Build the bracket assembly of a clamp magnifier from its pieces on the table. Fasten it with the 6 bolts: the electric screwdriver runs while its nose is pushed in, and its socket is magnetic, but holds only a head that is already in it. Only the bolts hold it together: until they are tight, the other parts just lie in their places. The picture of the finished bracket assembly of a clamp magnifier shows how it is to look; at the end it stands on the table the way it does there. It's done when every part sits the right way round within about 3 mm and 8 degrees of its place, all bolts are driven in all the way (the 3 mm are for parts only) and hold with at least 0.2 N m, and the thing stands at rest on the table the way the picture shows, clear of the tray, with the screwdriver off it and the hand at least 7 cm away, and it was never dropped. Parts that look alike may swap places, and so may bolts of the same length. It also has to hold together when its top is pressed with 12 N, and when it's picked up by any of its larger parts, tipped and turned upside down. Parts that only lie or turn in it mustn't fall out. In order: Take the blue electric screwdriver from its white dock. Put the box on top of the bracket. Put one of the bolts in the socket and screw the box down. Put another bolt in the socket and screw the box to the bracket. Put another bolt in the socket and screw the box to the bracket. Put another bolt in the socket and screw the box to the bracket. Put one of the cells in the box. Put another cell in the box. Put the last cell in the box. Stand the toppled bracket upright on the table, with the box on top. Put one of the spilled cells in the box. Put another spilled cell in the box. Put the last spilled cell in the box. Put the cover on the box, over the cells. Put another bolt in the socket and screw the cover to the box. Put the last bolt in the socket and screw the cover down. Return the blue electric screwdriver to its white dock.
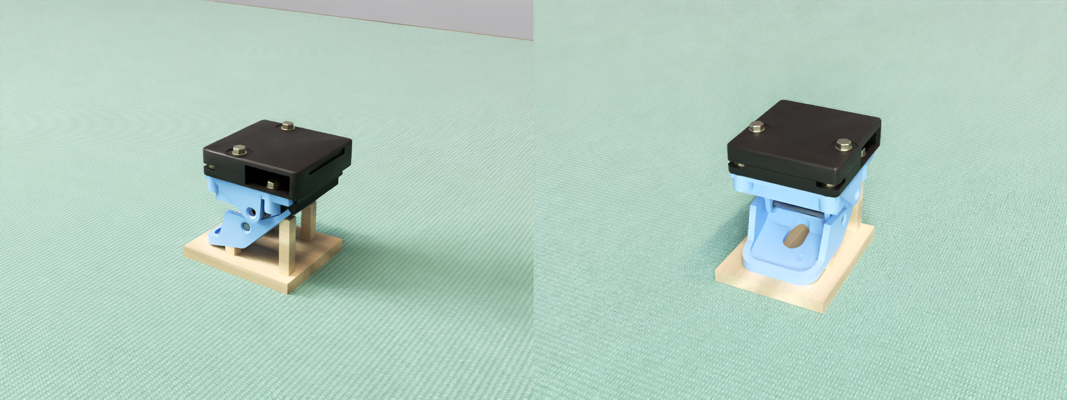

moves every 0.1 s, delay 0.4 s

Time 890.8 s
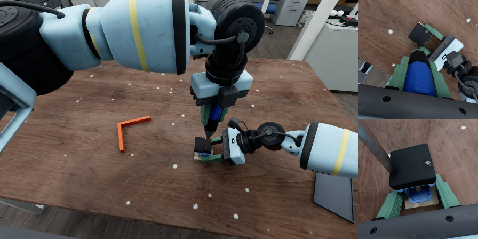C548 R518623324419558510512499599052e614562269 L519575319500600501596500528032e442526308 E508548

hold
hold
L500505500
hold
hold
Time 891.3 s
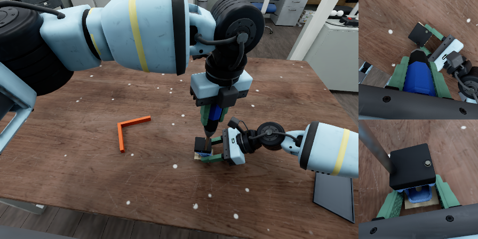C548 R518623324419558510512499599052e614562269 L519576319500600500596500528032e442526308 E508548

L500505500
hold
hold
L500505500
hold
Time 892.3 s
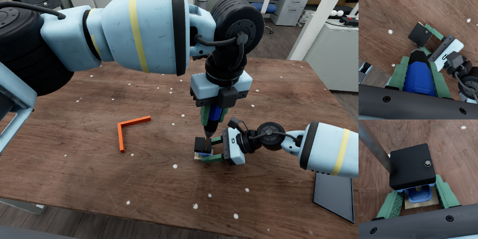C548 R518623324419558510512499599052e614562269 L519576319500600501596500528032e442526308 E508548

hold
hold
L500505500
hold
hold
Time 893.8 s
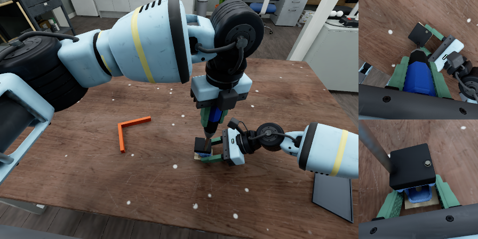C548 R518624324419558510512499599052e614563269 L519577319500600501596500528032e443536309 E508548

L499502500
L499498500
L500495500
L500491500
L500484500e501485499
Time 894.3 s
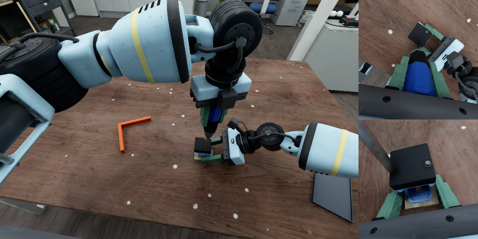C548 R518624324419558510512499599052e614563269 L519577319500600501596500528032e443536309 E508548

L500478499e500477498
L500479500
L501483501
L500491500
L500495500
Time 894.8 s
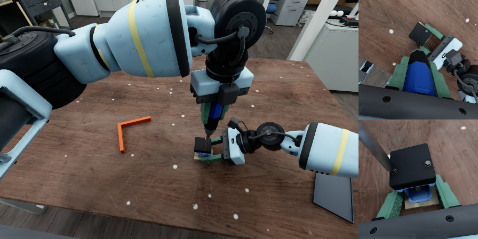C548 R518622324419557510512499599052e614562269 L518571319500600500596500528032e443529308 E508548

hold
hold
hold
hold
hold
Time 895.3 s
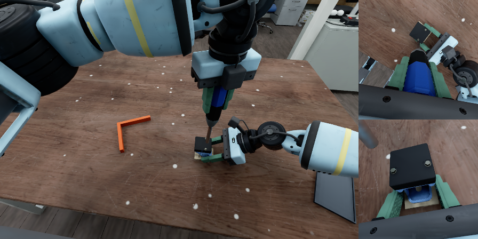C548 R518622324419558510512500599052e614561269 L518564319500600500596500528032e444526307 E508548

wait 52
R500500500500500500518
L495499499
L487499498
R503497499 L473498496500501500500e472492501
R508493498 L459497494e457487499
R518486497 L451497492499501500500
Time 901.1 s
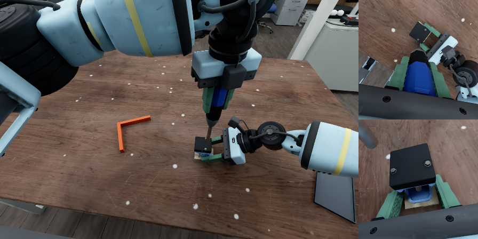C548 R518622324419558510512500599070e614561268 L518564319500600500596500528032e443526307 E508548

R528483494 L449500491
R532472496 L449498492
R529464496500500498500 L449497493500501501500e451501488
R529462492499500491500e519466488 L448497494
R533464488497499480500 L447497495500501500500e451503482
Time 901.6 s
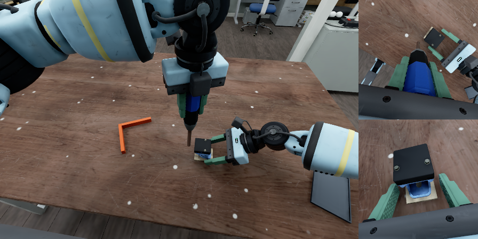C548 R524621324419558510512500599070e619560265 L499567317500600500597500526032e421527307 E508548

R539472482495500473500 L447499494
R544468484497500472500 L448492494500501500500
R548479480496500472500 L447497492
R549481481496500474500 L447495493500501500500
R550483480496500477500 L448495493500501500500
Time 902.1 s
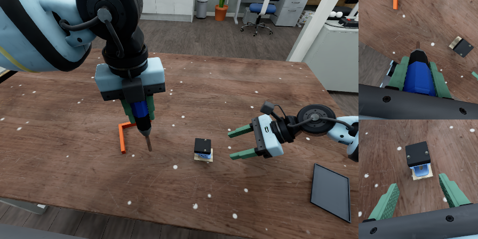C548 R542603320432573509512499599070e628540257 L471567313500600500597500525032e394530298 E508548

R551484479497499480500 L450496493500501501500
R552485477497499481500 L459497495
R551487477497500481500 L471497497
R543490481497500484500 L484498498
R530493487498500488500e504504488 L494498499499501500500
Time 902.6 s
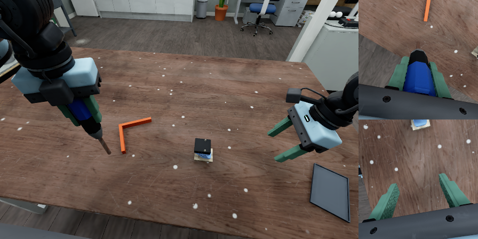C548 R568591309472596504512499599070e633527247 L442566309500600500597499523032e372534280 E508548

R517496493499500493500 Le500499499
R507498497499500497500e500502498 L501498501500500500500
Le500495499
L500501499
hold
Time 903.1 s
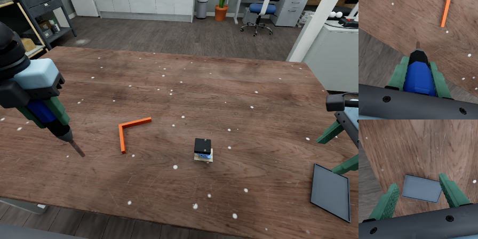C548 R589584299498600501512500599070e637525237 L431563307500600499598500522032e366533274 E508548

hold
hold
hold
hold
hold
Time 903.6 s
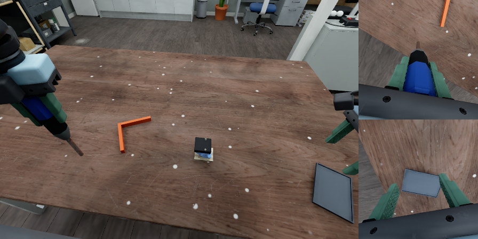C548 R590583299500600500512500599070e636524237 L431563307500600500598500522032e366532273 E508548

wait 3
B500501500
B500503500
B500506500
B500509500
B500511500
B500513500
B500516500
B500518500
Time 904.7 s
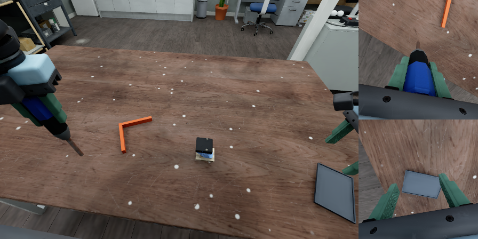C548 R590583299500600500512500599070e636524237 L431563307500600500598500522032e366532273 E508548

B500520500
B500523500
B500525500
B500527500
B500528501
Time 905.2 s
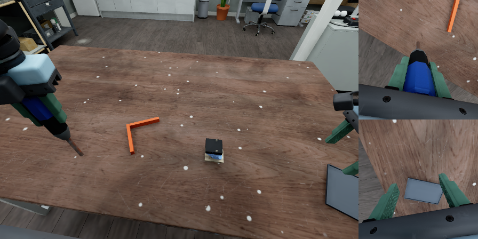C548 R590583299500600500512500599070e636524237 L431563307500600500598500522032e366532273 E508548

B500530501
B500531500
B500533500
B500535500
B500536500
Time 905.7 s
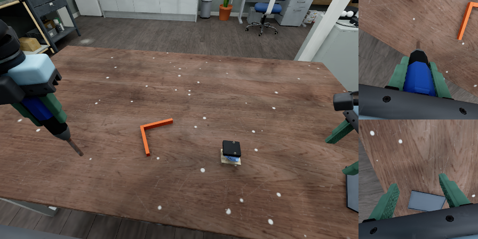C548 R590583299500600500512500599070e636524237 L431563307500600500598500522032e366532273 E508548

B500537500
B500538500
B500538500
B500539500
B500539500
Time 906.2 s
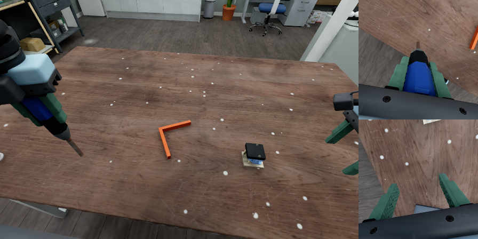C548 R590583299500600500512500599070e636524237 L431563307500600500598500522032e366532273 E508548

B500540500
B500540501
B500540501
B500539500
B500539500
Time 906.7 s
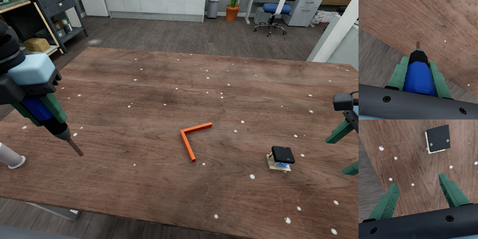C548 R590583299500600500512500599070e636524237 L431563307500600500598500522032e366532273 E508548

B500539500
B500538500
B500537500
B500536500
B500535500
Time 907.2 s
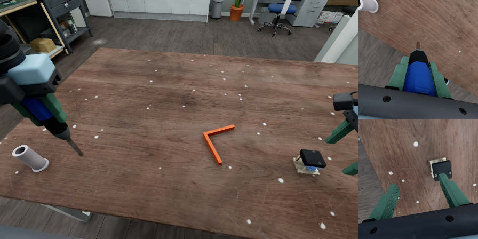C548 R590583299500600500512500599070e636524237 L431563307500600500598500522032e366532273 E508548

B500534500
B500532501
B500530501
B500529500
B500527500
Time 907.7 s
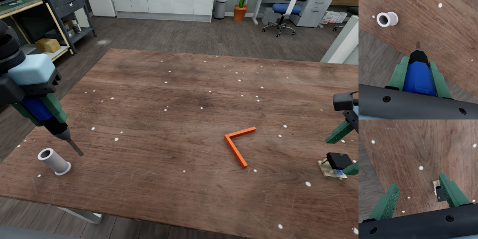C548 R590583299500600500512500599070e636524237 L431563307500600500598500522032e366532273 E508548

B500525500
B501523500
B501521500
B500519500
B500516500
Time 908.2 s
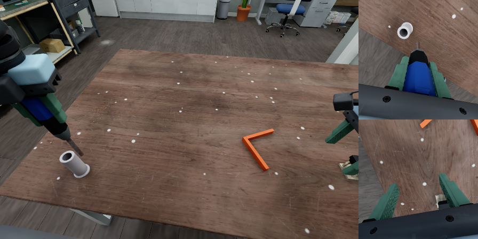C548 R590583299500600500512500599070e637524237 L431563307500600500598500522032e366532273 E508548

B500514500
B500512500
B500509500
B500506500
B500504500
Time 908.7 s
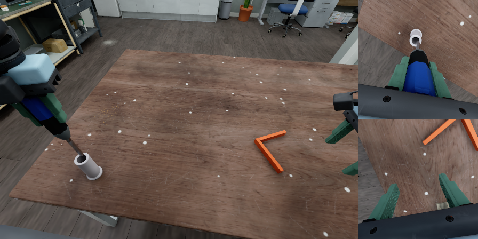C548 R590583299500600500512500599070e637524237 L431563307500600500598500522032e366532273 E508548

hold
hold
hold
hold
hold
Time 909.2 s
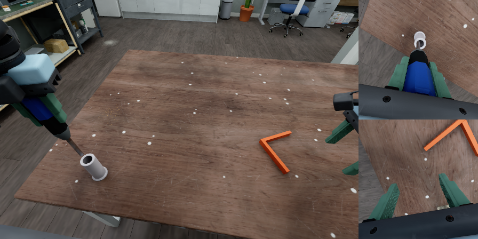C548 R590583299500600500512500599070e636524237 L431563307500600500598500522032e366532273 E508548

hold
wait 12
L501502499
L502505498
L504509497
L506513496
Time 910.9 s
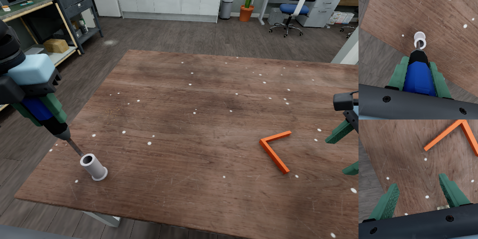C548 R590583299500600500512500599070e636524237 L431563307500600500598500522032e366532273 E508548

L505518497
L503521498
L501523499
L499525499
L499525500
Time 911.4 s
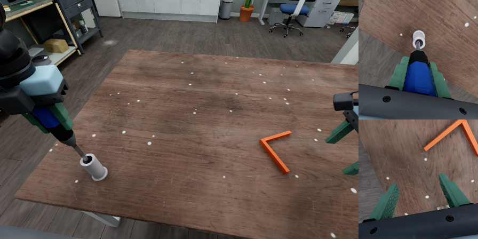C548 R590583299500600500512500599070e636524237 L433570306500600500598500522032e366534273 E508548

L500522500
L500516500
L500510500
L500504500
hold
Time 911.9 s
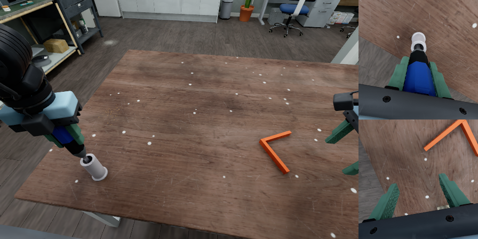C548 R590583299500600500512500599070e636524237 L433583305500600500598500522032e365540272 E508548

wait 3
L501500500
L501502500
L500503499
L500503500
L501503500
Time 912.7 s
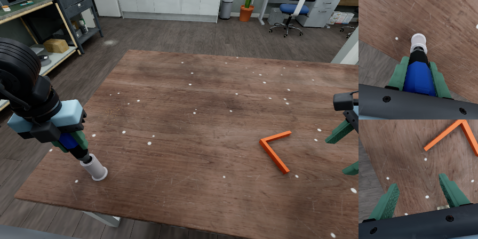C548 R590583299500600500512500599070e636524237 L434586305500600500598500522032e365541272 E508548

L501503500
L500503499
L500503499
L499503500
L499502500
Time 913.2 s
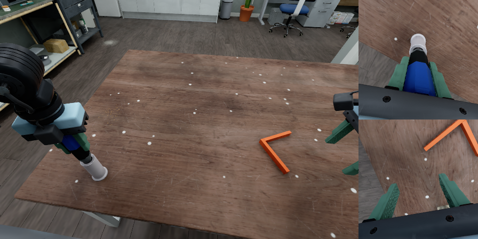C548 R590583299500600500512500599070e636524237 L434589305500600500598500522032e365541272 E508548

L500501499
hold
hold
hold
hold
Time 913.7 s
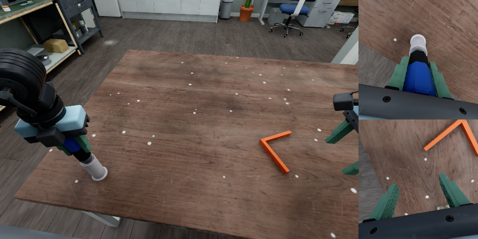C548 R590583299500600500512500599070e636524237 L434590305500600500598500522032e364542272 E508548

hold
hold
hold
hold
L500501499499500500527
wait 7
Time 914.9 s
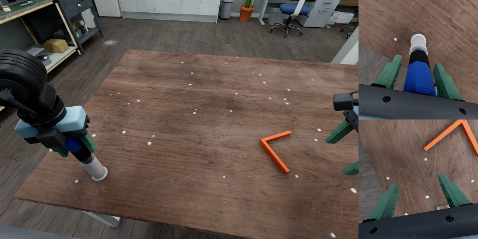C548 R590583299500600500512500599070e636524237 L434590305500600500598500522059e365542272 E508548

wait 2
L500496500e500495500
L500489500
L499478501
L499467501
L500459500
L501457499
L501464500
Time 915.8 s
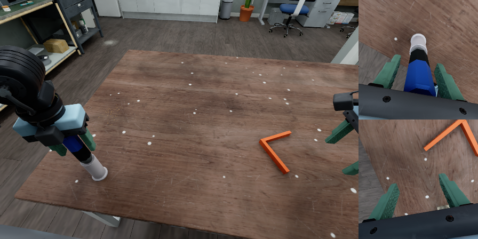C548 R590583299500600500512500599070e636524237 L434587305500600500598500522059e365540272 E508548

L500475500e503488503
Re500500500 L500486500
hold
L500500500
hold
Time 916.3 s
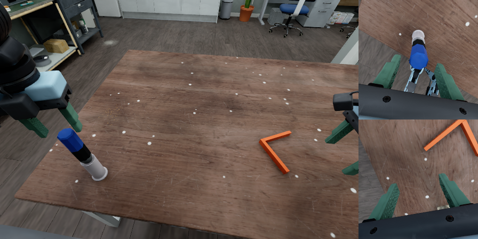C548 R590583299500600500512500599070e636524237 L434567305500600500598500522059e367533274 E508548

hold
hold
hold
hold
hold
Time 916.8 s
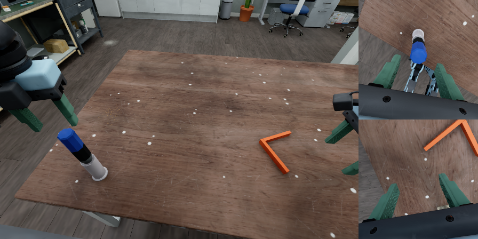C548 R590583299500600500512500599070e636524237 L434564305500600500598500522059e367533275 E508548

hold
hold
hold
hold
hold
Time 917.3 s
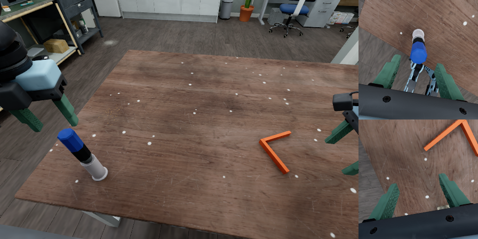C548 R590583299500600500512500599070e636524237 L434565305500600500598500522059e367533275 E508548

hold
hold
hold
hold
hold
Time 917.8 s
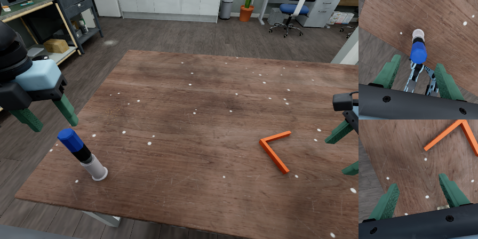C548 R590583299500600500512500599070e636524237 L434565305500600500598500522059e367533275 E508548

done
